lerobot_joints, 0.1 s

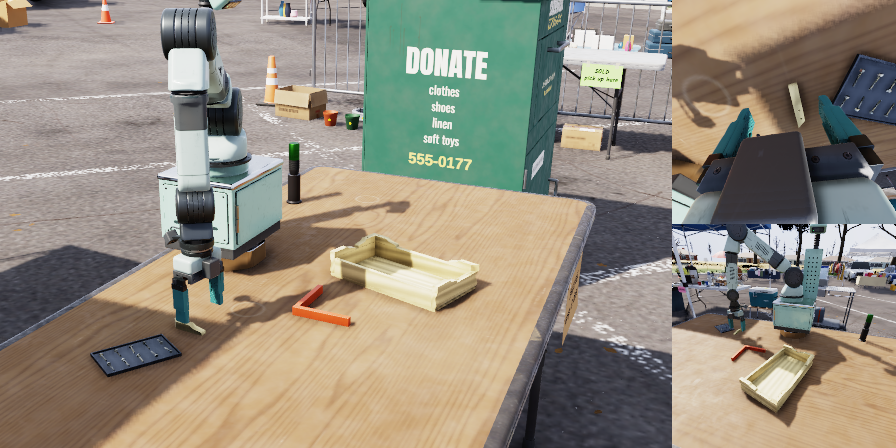R joints 67 49 2 125 -12 6 -45, 153 -366 49, 0 1 -100, -16 -99 -1, 94. Camera 987 -1631 770, -37 87 -34, 92 39 2
{"j1.pos": 67.3, "j2.pos": 49.1, "j3.pos": 1.8, "j4.pos": 125.2, "j5.pos": -12.0, "j6.pos": 5.9, "j7.pos": -45.1, "grip.pos": 100}

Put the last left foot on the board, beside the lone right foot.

{"j1.pos": 71.1, "j2.pos": 51.1, "j3.pos": 2.3, "j4.pos": 123.3, "j5.pos": -16.0, "j6.pos": 6.1, "j7.pos": -49.7, "grip.pos": 100}
